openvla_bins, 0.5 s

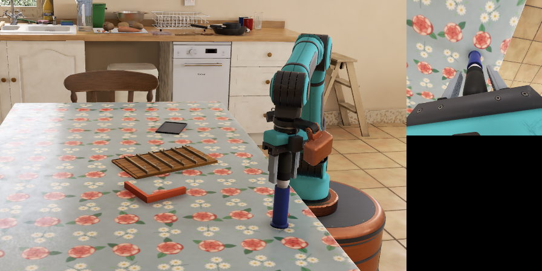R 201 101 1366, -3 95 30, 83 -15 54, 56. Base. Camera 1395, 3 -95 -30

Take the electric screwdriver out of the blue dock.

128 128 128 127 128 127 61 128 128 128
